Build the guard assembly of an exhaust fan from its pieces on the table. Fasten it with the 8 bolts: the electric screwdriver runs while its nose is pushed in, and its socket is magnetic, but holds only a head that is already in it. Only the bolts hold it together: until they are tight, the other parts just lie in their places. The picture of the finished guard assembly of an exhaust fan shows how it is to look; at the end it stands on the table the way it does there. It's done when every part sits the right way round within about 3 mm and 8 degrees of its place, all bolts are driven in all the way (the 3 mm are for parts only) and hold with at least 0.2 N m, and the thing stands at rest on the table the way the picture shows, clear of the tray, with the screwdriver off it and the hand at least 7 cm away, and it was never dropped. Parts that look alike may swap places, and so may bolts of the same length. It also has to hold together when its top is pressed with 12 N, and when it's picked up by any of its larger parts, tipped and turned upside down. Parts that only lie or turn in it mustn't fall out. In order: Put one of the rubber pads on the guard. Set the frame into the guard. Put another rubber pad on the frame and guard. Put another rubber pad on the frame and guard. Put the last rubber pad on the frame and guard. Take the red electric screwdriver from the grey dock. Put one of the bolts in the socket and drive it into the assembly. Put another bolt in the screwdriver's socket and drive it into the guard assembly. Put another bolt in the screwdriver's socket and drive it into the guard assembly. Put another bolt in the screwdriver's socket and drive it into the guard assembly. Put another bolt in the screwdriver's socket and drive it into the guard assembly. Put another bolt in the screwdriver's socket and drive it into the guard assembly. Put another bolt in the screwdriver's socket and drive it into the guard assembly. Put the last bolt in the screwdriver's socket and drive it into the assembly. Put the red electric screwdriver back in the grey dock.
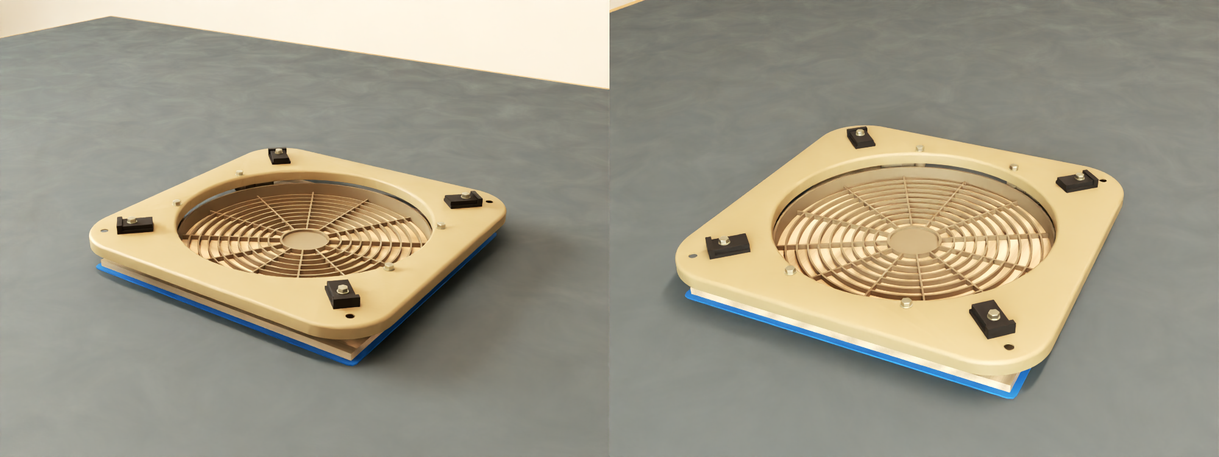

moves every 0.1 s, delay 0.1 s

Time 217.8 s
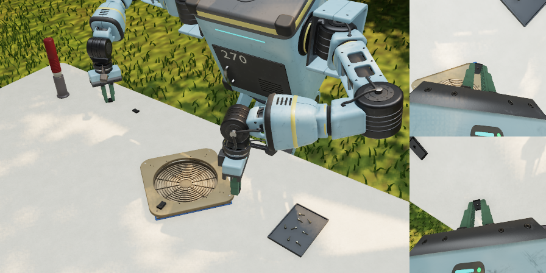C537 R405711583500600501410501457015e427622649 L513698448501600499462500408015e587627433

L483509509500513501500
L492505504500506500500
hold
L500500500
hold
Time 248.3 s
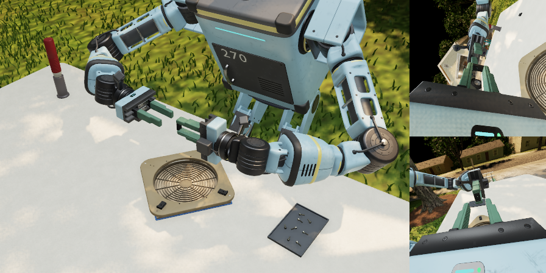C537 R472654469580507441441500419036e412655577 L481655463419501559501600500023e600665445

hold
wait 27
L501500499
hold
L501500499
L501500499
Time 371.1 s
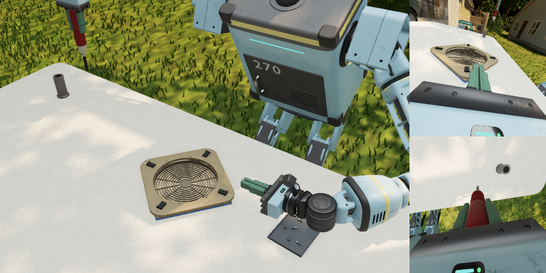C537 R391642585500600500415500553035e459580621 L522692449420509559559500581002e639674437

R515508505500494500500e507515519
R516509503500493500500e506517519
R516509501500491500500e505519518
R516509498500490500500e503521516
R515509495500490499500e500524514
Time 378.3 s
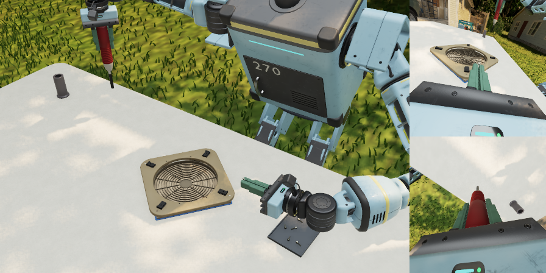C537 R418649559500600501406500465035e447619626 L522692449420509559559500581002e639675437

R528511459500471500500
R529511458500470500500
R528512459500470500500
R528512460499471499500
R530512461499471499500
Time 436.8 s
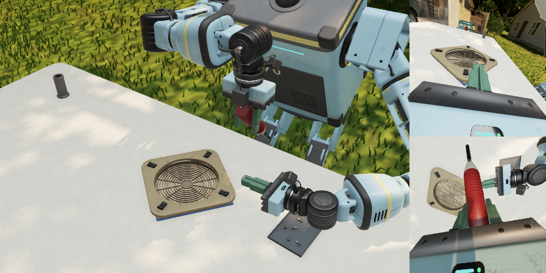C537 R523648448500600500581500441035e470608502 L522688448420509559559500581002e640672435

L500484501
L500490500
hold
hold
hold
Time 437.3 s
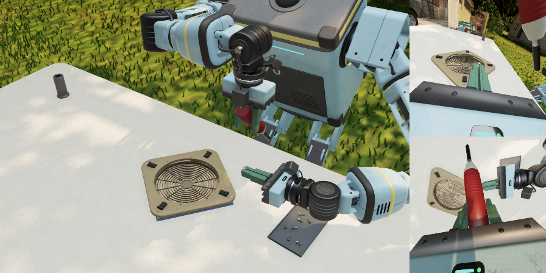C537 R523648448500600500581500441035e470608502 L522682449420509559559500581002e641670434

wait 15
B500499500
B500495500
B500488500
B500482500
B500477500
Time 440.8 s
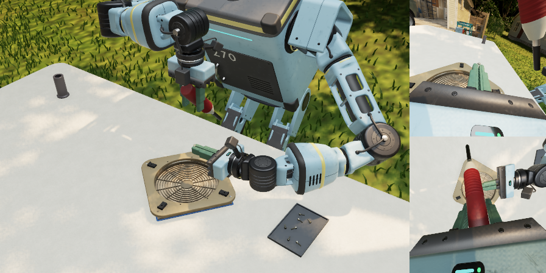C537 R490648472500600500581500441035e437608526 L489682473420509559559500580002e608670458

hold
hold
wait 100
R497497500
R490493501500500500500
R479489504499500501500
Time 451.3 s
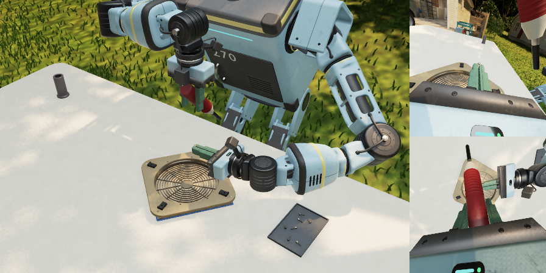C537 R488647472500600500581500441035e436608527 L489682473420509559559500580002e608670458

R467487509497500502500
R459486515496500502500e469484528
R455487522496500502500e465481535
R454489526496500503500
R455492529496500503500
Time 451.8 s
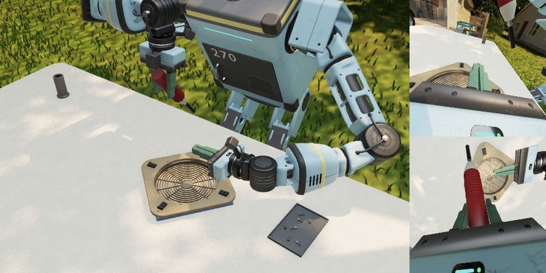C537 R466640482495599491581499441035e419602543 L489682473420509559559500581002e608670458

R456496531497500503500
R456494532496500504500e471500544
R457494533496501504500
R459493534496501503500
R459494535496500503500
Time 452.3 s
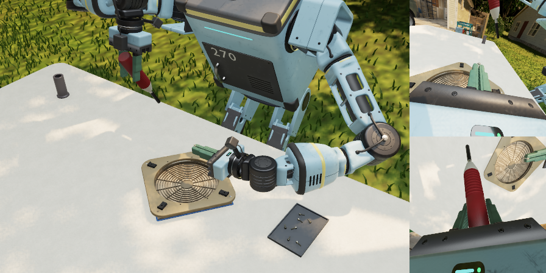C537 R442638500488598483581500441035e403604568 L489682473420509559559500580002e608670458

R459495535496500503500e483506554
R459496535496500503500
R460496536496500504500
R460497536495500504500
R459500536495501503500e499513558
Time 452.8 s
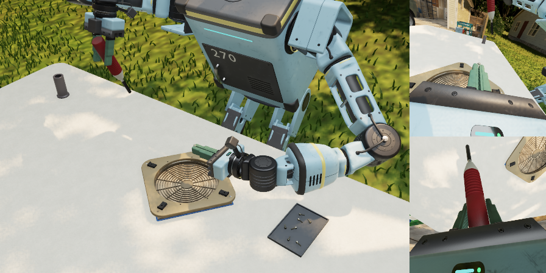C537 R419637520481595474581500441035e397610599 L489682473420509559559500581002e608670458

R459500535496501503500
R459499535496500503500
R460499536496500503500
R461499536495500504500
R462500536495500504500
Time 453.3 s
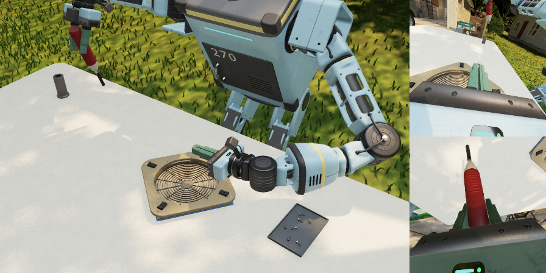C537 R397637539475590465581500441035e402618629 L489682473420509559559500580002e608670458

R461500537496501504500
R461499538496501503500
R461500538495500503500
R461500538495500504500
R462500539495500504500e522510527
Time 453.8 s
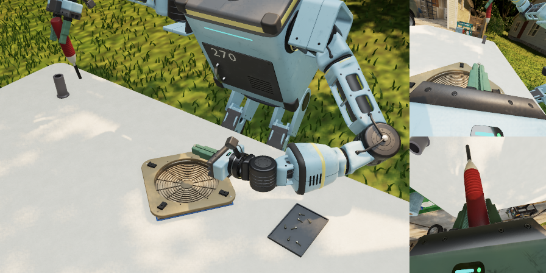C537 R375638560469585457581500441035e415623650 L489682473420509559559500580002e608670458

R463501539495500503500
R464503539496501503500
R467504540496501504500e519507518
R471507540496500504500 Le499498501
R478507535496500503500e516508513
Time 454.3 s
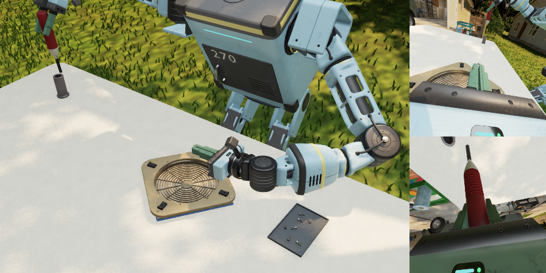C537 R356641582463578450581500441035e426626661 L489682473420509559559500580002e608671458

R487506525 Le500499501
R495505515499500501500e507506505
R499500506
hold
hold
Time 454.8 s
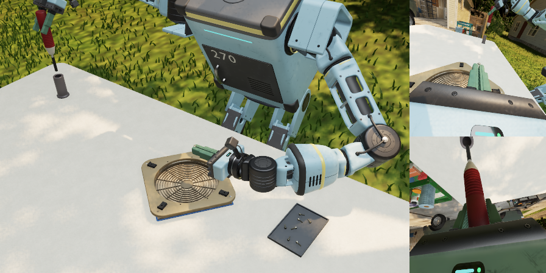C537 R353643590462576448581500441035e430629664 L489682473420509559559500581002e608671458

R500499499
hold
hold
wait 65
R501501501
R501504501
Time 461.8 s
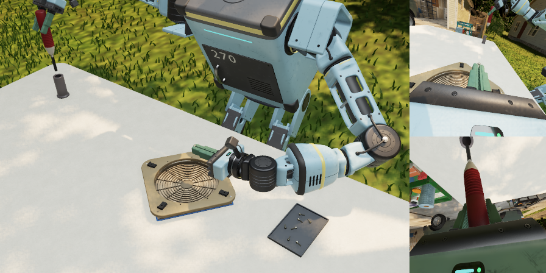C537 R353643590462576448581500441035e430629664 L489682473420509559559500580002e608671458

R501509501
R502515501
R501521500
R500524500
R501525500
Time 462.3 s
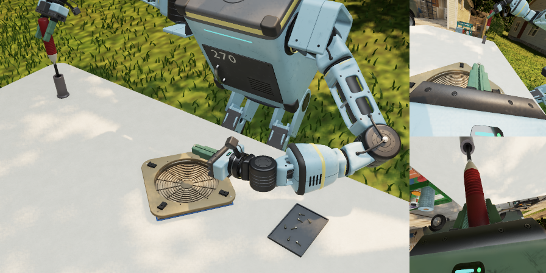C537 R353653590462576448581500441035e432629666 L489682473420509559559500580002e608671458

R502526501e505505503
R501524501
R500521501
R500515501
R501511501
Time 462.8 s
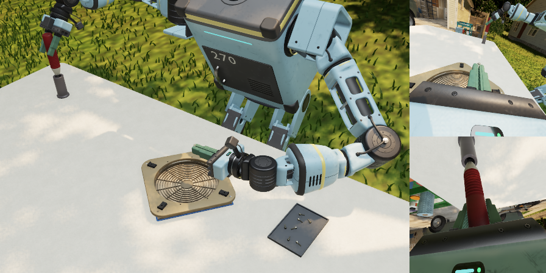C537 R353666590462576448581500441035e434631667 L489682473420509559559500581002e609672457

R501507500
R501505500
hold
hold
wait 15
R500500500500500500528
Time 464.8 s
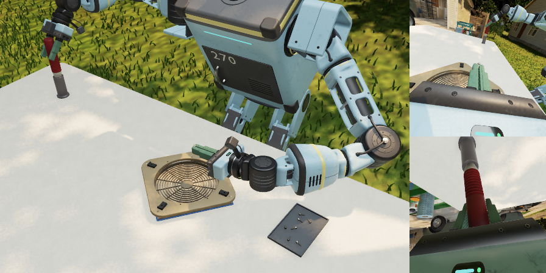C537 R353668590462576448581500441035e434631667 L489682473420509559559500580002e609672457

hold
hold
hold
hold
R501500501503500498500
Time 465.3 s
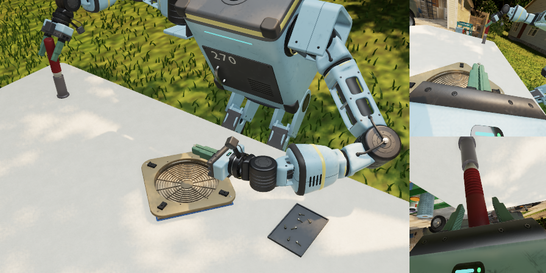C537 R353668590461576448581500441063e434631667 L489682473420509559559500580002e609672457

R503499503506500495500
R504498504511500492500
R504498506516500489500
R504500506519500486500
R504502506522501484500
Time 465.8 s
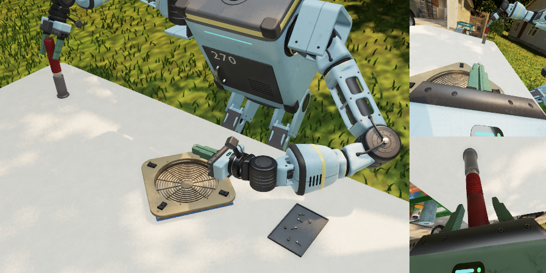C537 R355668592473589464581500441063e426626661 L489682473420509559559500580002e609672457

R504503505522501485500
R503503504520500486500
R502502503515500489500
R501501502510500493500
R501500502506500496500
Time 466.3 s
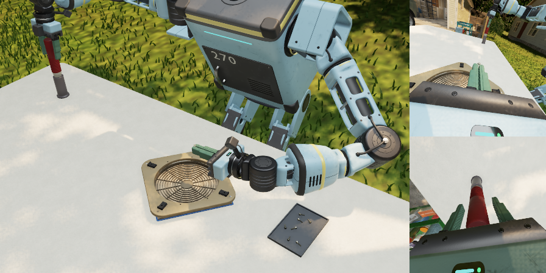C537 R357669594497600497580500441063e413625648 L489682473420509559559500580002e608672457

hold
hold
hold
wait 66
R500501500
R500503500
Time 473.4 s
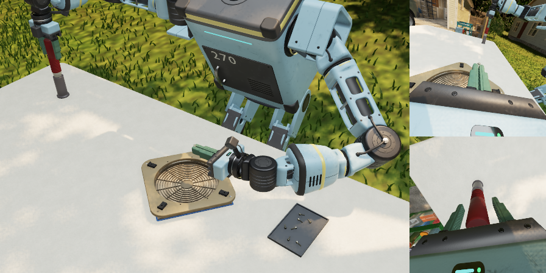C537 R357669595500600500580500441063e413625647 L489682473420509559559500580002e609672457

R500506501
R501507501
R501506500
R500505500
R500503500
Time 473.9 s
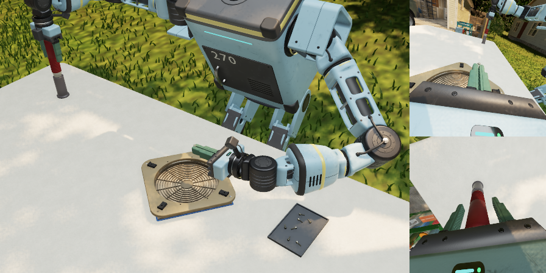C537 R357672595500600500580500441063e413625648 L489682473420509559559500580002e609672457

hold
hold
R500500500500500500460
R500500500500500500460
R500500500500500500460
R500500500500500500460
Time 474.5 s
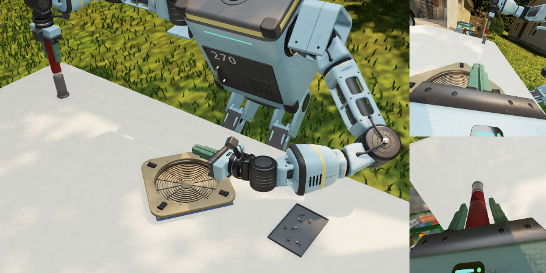C537 R357672595500600500580500441036e413625648 L489682473420509559559500580002e609672457

R500500500500500500490
R500500500500500500490
R500500500500500500490
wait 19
R500499500
R500493500
R500484500
R500471500
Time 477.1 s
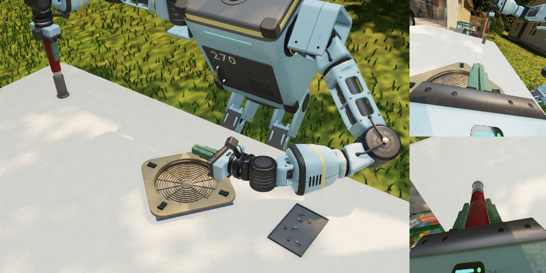C537 R357669595500600500580500441035e413625648 L489682473420509559559500580002e609672457

R501461499
R501458499
R501460499
R500469499
R499480500
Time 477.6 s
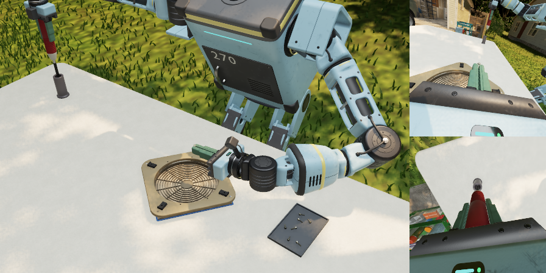C537 R357650595500600500580500441035e410624643 L489682473420509559559500580002e609672457

R499490500
hold
hold
R501499500
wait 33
R500497500
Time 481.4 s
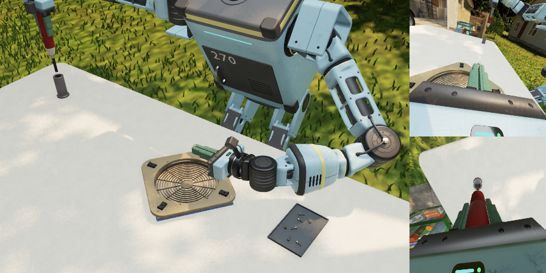C537 R357647595500600500580500441035e409623643 L489682473420509559559500580002e609672457

R500494500
R500492500
R501492500e500496500
R501493500
R500494501
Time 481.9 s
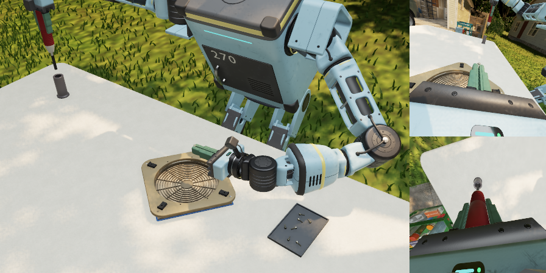C537 R357644595499600500580501440035e409622642 L489682473420509559559500580002e608671458

R500494501e501495500
R500493499 Le501502499
R500494499e501493500
R500491499 Le501504497
R500489499e501491500 Le501503496
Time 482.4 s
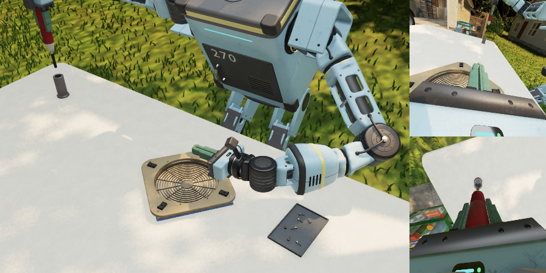C537 R357641595499600500580500440035e409620642 L489682473420509559559500580002e608670459

R500495499
R501482500
R501473498
R501480496
R501488496
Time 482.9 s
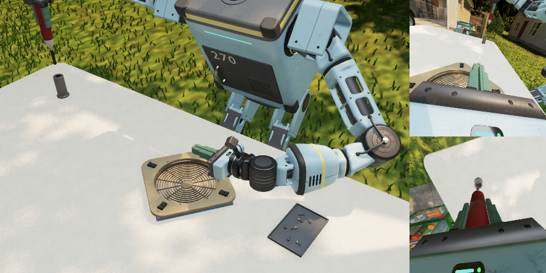C537 R357638596500600500580500440035e410614642 L489682473420509559559500580002e608672458

hold
hold
hold
hold
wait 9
B500502500
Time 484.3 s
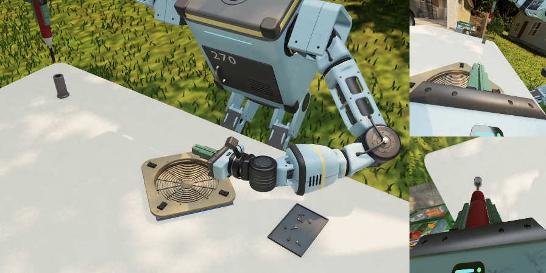C537 R357638595500600500580500441035e410614642 L489682473420509559559500580002e608672458

B500507500
B500513500
B500520500
B500525500
B500529500
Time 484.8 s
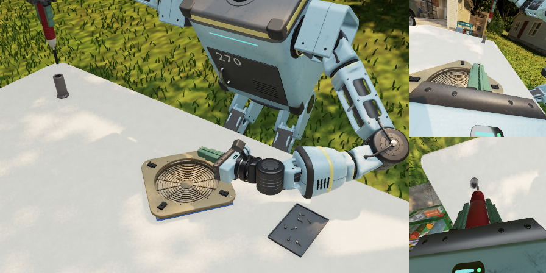C537 R363638590500600500580500441035e417614637 L496682468420509559559500580002e615672453

B500531499
B500533499
B500534500
B499534500
B499533500
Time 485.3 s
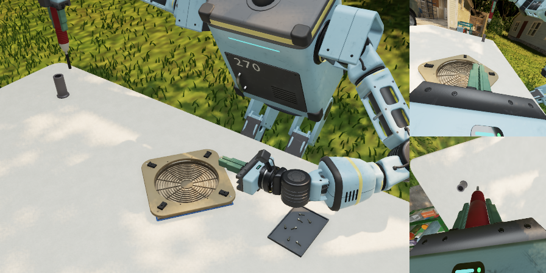C537 R378638580500600500580500440035e432614627 L511682457420509559559500580002e630672442

B500530500
B500525500
B500521499
B500515499
B500509500
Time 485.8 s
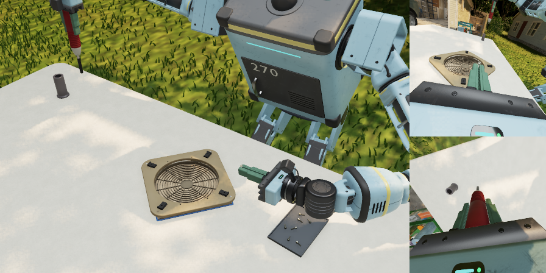C537 R389637572500600500580501440035e442614619 L521682450420509559560500580002e640672434

hold
hold
hold
hold
hold
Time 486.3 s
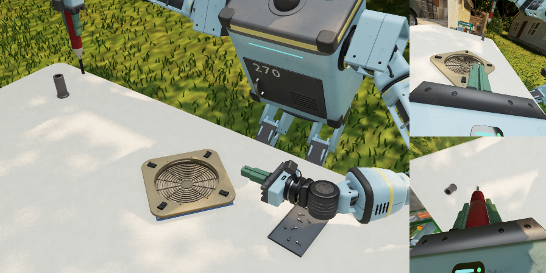C537 R390638572500600500580500440035e443614619 L522682449420509559560500580002e641672434

hold
hold
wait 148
R501500500
R501501500
R502502499500501500500e501501501
